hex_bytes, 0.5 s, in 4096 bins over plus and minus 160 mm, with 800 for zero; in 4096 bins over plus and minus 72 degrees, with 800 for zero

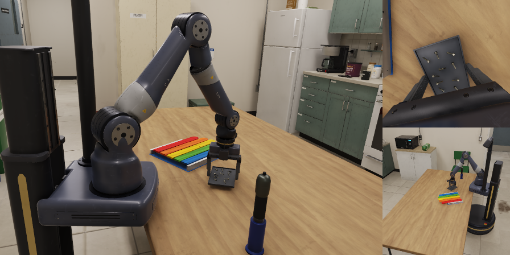R 140 496 990, 0 100 0, 98 0 -19, 96. Base. Camera 522, 1 30 95, 100 -4 0

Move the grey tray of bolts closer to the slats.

8188028918047FA7E33A0800800800
